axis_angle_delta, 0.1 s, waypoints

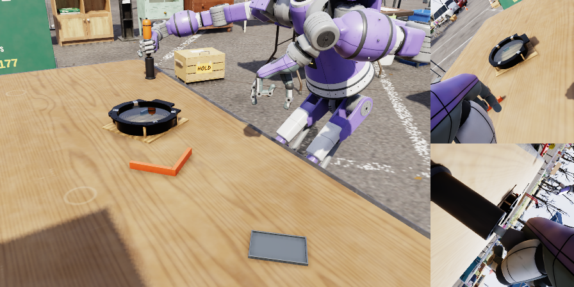R 554 -535 132, 99 9 -14, -12 98 -16, 0, tips 35 63 103, 20 36 71, 6 34 71, -9 30 67. L 498 332 176, 0 0 -100, -65 76 0, 47, tips 15 -4 123, 15 -89 124, 6 -44 74, -10 -40 66. Base. Camera 1114 1067 531, -46 -76 -45, -86 51 2

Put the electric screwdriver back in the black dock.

right position: 0.0 0.0 -0.2; rotation: 0.70 0.67 0.24 0.6; thumb: -0.1 0.2 -0.1; index: 0.1 0.7 -1.5; middle: 0.0 1.0 -1.3; ring: -0.1 1.0 -1.6
left position: 0.0 0.1 0.1; rotation: 0.81 -0.59 -0.03 0.5; gripper: 4.7; thumb: 0.0 0.0 0.0; middle: 0.0 0.0 0.0; ring: 0.0 0.0 0.0
base: 0.0 0.0 0.0
